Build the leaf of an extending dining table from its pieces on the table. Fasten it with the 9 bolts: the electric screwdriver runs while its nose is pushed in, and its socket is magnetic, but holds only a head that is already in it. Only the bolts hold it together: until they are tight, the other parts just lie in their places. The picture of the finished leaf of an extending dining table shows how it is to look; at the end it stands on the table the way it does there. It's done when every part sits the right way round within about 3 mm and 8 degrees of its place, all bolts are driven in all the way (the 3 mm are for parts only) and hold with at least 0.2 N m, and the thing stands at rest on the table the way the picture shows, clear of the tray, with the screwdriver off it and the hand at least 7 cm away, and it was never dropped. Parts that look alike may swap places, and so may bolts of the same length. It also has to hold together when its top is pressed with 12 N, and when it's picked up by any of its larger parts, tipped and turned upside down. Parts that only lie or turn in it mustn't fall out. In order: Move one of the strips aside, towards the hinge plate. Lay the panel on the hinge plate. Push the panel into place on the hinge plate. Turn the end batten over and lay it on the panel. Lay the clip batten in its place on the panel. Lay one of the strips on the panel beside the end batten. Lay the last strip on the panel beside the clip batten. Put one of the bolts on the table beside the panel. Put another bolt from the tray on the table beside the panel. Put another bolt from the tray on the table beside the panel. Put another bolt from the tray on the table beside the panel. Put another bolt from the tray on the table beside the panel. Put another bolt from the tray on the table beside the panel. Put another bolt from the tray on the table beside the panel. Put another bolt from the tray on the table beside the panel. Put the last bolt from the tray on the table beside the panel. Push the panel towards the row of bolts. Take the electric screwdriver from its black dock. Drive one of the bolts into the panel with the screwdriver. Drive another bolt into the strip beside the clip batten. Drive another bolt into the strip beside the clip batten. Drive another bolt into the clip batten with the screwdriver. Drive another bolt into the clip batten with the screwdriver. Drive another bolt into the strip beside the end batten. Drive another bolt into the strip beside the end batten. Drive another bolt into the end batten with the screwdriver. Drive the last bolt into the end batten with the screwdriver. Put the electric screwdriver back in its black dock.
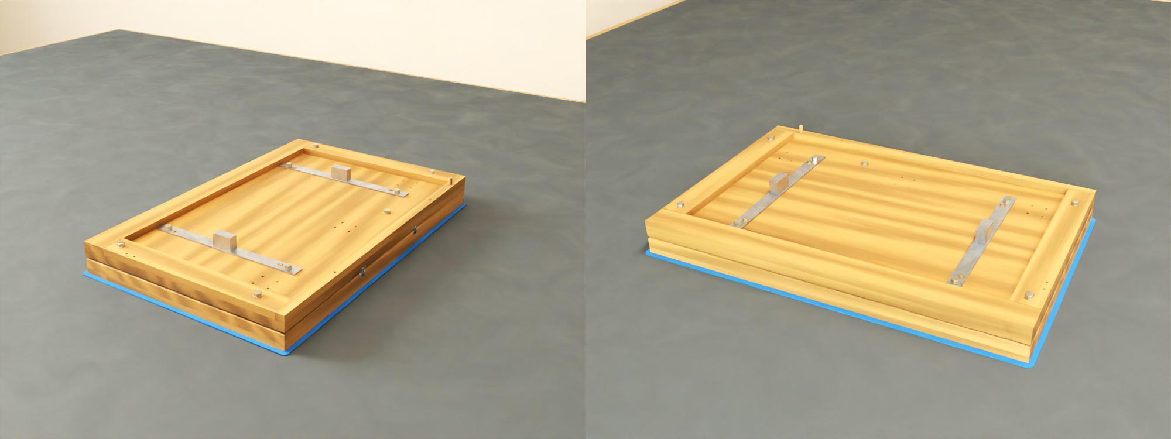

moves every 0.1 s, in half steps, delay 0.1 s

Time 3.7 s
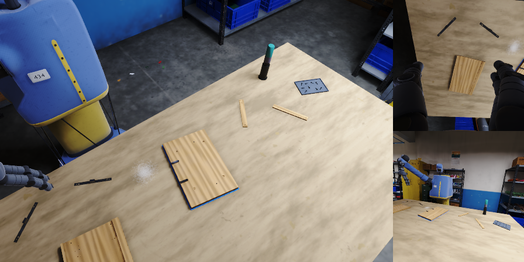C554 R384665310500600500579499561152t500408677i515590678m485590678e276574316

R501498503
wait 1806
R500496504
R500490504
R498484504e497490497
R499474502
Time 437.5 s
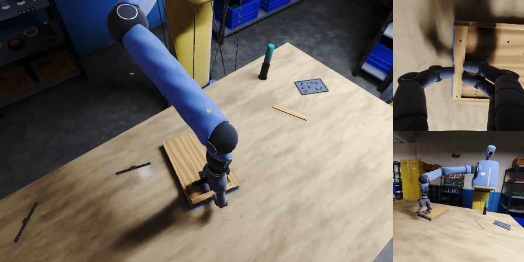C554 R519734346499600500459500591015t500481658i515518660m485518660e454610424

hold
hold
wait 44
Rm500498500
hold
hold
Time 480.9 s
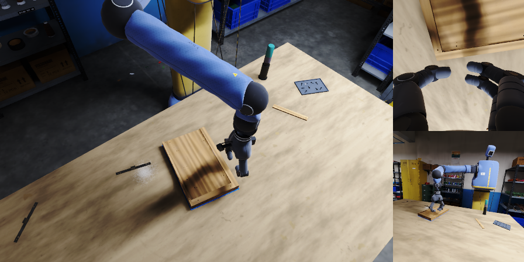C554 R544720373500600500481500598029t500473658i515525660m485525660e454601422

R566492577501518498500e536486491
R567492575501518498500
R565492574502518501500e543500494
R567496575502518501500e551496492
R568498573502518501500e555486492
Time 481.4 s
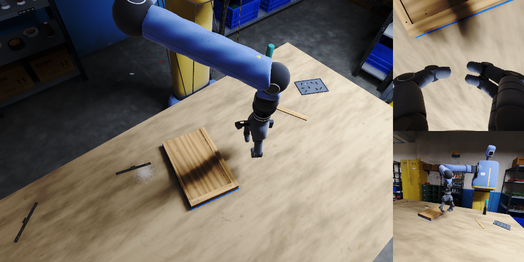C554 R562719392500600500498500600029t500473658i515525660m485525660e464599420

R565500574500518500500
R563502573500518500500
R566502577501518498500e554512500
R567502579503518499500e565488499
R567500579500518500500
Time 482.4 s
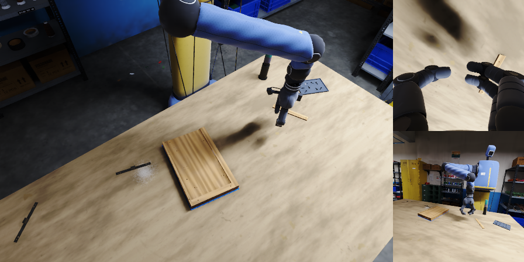C554 R595722429500600500530500595029t500473658i515525660m485525660e492599420

R569506575500518500500
R567510575503518499500
R564514571501516498500e569526517
R553522560500514500500
R541530547500510500500
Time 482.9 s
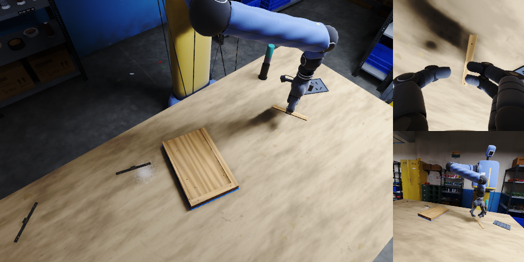C554 R612725448500600500544500590029t500473658i515525660m485525660e512601424

R524530527500506500500
R508524512
R500512504
hold
hold
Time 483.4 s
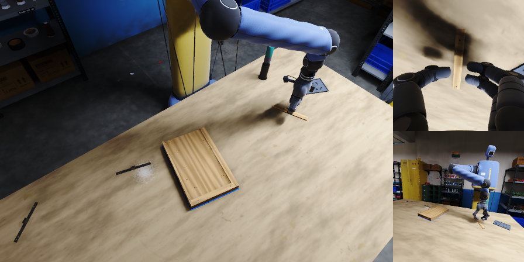C554 R616732452500600500548500588029t500473658i515525660m485525660e520606426

hold
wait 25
R501500503
R499502502
R499508502
R499516502
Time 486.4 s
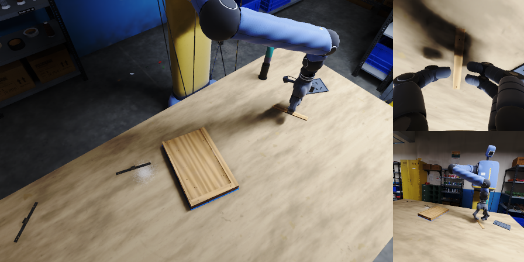C554 R616732452500600500548500588029t500473658i515525660m485525660e520606426

R501524503
R501524503
R501520503
R502512501
R500506500
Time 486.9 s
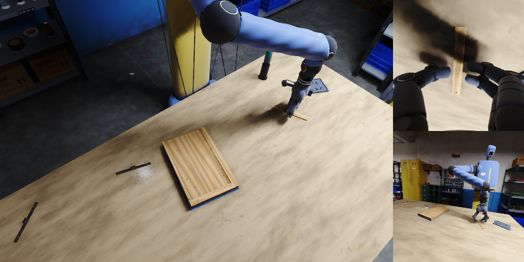C554 R616738452499600500548500588029t500473658i515525660m485525660e521610427

hold
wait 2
R501498503
hold
R501500503
R501504503
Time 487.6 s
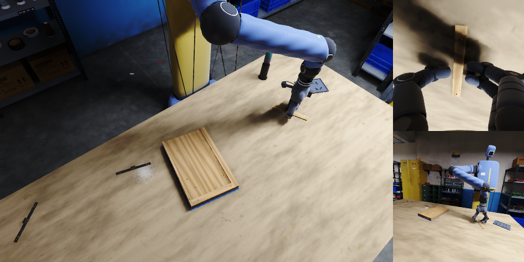C554 R616739452500600500548500588029t500473658i515525660m485525660e521611427

R501506503
R499508502
R499506502
R498504504
R500502504
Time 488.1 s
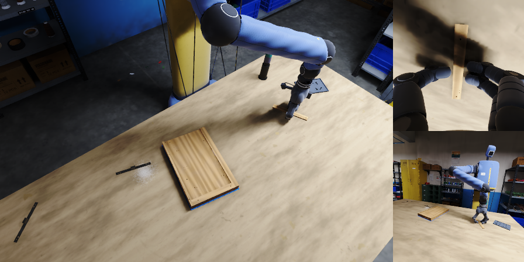C554 R616742452500600500548500588029t500473658i515525660m485525660e521612428

R500502504
R501498503
R499496502m500501501
Rm500502501
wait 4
Rt500501500m500499500
R501496503t500503500i500498500m500498500
Rt500503499m500498499
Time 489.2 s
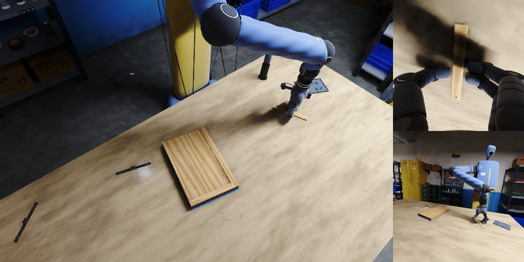C554 R616742452500600500548500588028t500474658i515525660m485525660e521612428

Rm500498499
R499496502t500502499i500498499m500498499
Ri500499500
Rt500501500i500499500
Rt500501500i500499500m500499500
Rm500499500
Rt500501500i500499500m500498500
Rt500501500i500499500
Rt500501500i500498500
Rt500501500m500499500
Rt500502500
Ri500499500m500499500
Ri500499500m500499500
Rt500501500i500499500m500499500
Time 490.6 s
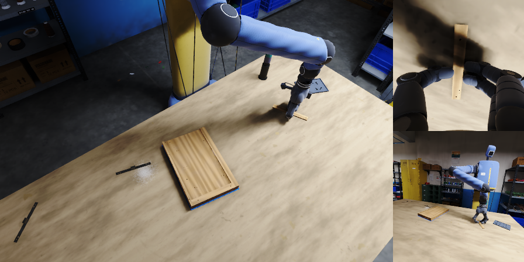C554 R616742452500600500548500588018t500480657i515520659m485520659e521612428

Rt500501500i500499500m500499500
Ri500499500m500499500
Rt500501500i500499500m500499500
Rt500501500i500499500m500499500
hold
Rt500502500i500499500m500499500
hold
Rm500498500
Rt500502499i500498500
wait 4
R501496503
hold
hold
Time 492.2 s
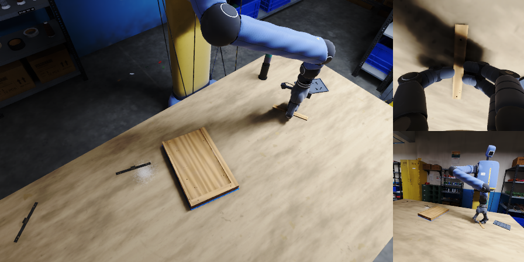C554 R617741452500600500548500588015t500481658i515518660m485518659e521612428

R499498502
hold
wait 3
R499496502
R499494502
R501488503
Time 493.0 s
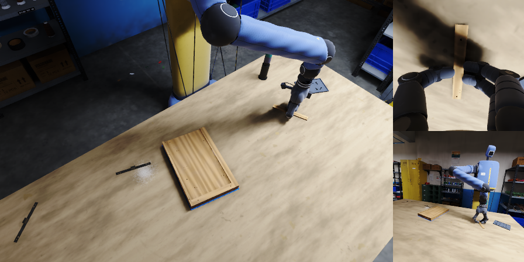C554 R616741452500600500548500588015t500481658i515518660m485518659e521612428

R501480503
R500470504
R497460503
R493452501500498500500
R484452498500496500500
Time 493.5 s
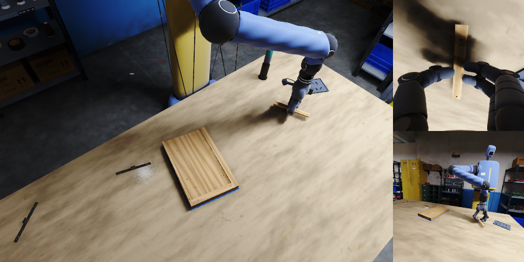C554 R616733452500600500547500588015t500481658i515518660m485518659e519608426

R473454491500494500500
R456462486500492500500
R440472484500488500500e442476483
R426478481502484501500
R421484481501482503500
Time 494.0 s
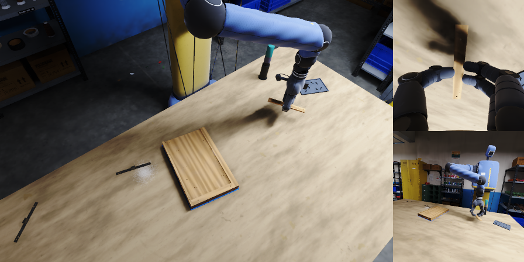C554 R605725448501600500541500591015t500481658i515518660m485518659e509602423

R416488479499484502500
R417490477500484500500
R417490475500484500500m500498499e415484491
R419492476502482501500
R420490478501482503500
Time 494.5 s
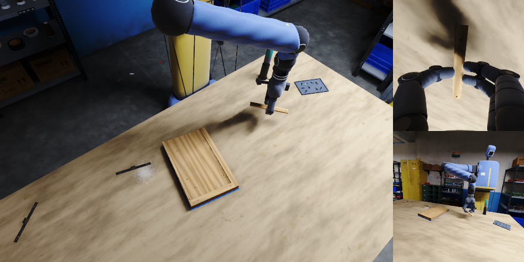C554 R583723442501600500526500597015t500481658i515518660m485518659e487598420

R416492479499482502500
R416490479500484500500
R417490481500484500500e413486506
R418492479500484500500
R418494479499482502500
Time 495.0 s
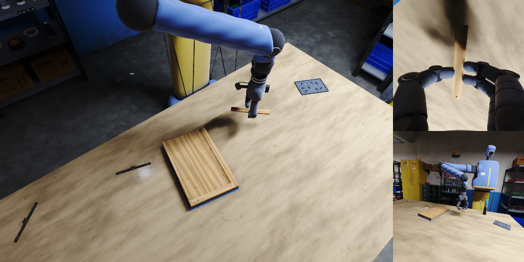C554 R561721436501600500510500599015t500481658i515518660m485518659e465594420

R420496478501482503500
R420498478500484500500
R421500477500484500500e419490519
R419500476500484500500
R419498476499482502500
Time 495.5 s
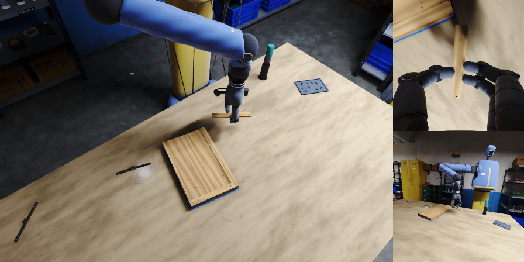C554 R540721429501600500495500600015t500481658i515518660m485518659e443592424

R417502477499482502500
R419502476500484500500
R417504475500484500500
R417504475500484500500
R417504477499482502500e431492532
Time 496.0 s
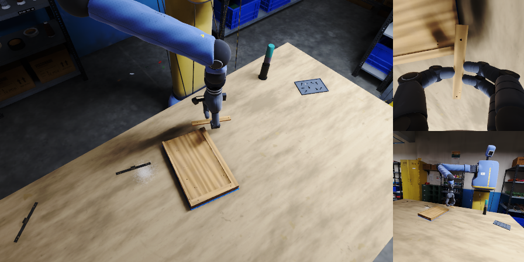C554 R518722422500600500479500598015t500481658i515518660m485518659e423591431

R418504478499482502500
R421504481500484500500
R425506483500486500500
R430512482498486499500
R441518485497488501500
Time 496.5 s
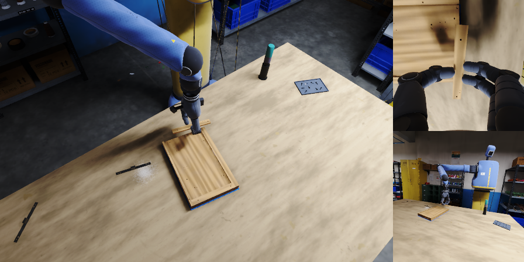C554 R497725416500600501465500594015t500481658i515518660m485518659e405589441

R455522488499490502500
R473524493500494500500
R484522496500496500500
R493516501
R498510504
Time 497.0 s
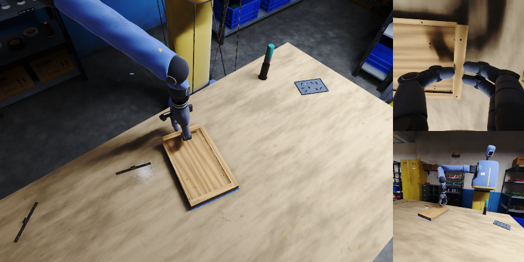C554 R488731413500600501458499591015t500481658i515518660m485518659e399591444

R498504504
hold
hold
R501498503
hold
hold
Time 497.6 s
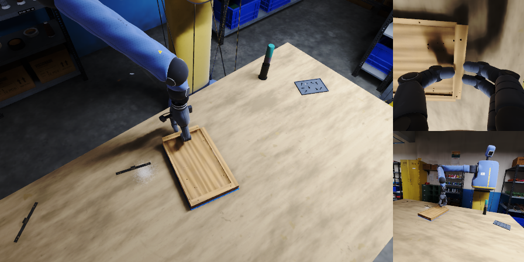C554 R487733414500600500458500591015t500481658i515518660m485518659e400591444

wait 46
Ri500498499
hold
hold
hold
hold
hold
hold
hold
hold
hold
hold
hold
hold
hold
hold
hold
hold
hold
Rm500497499
hold
hold
R502496501
R504494495499500502500
R508494490496500505500e519496486
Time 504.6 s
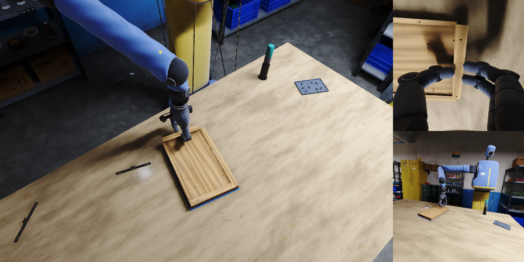C554 R488733413500600500458500591015t500481658i515518660m485518659e400591444

R509494489496500505500
R508494490498500506500
R504496495
R503500499
R499502502
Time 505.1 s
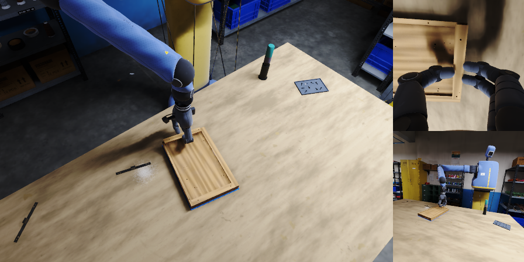C554 R489732411496600499458500591015t500481658i515518660m485518659e404591441

R499502502
R501502503
R505500504
hold
R502500505502498496500
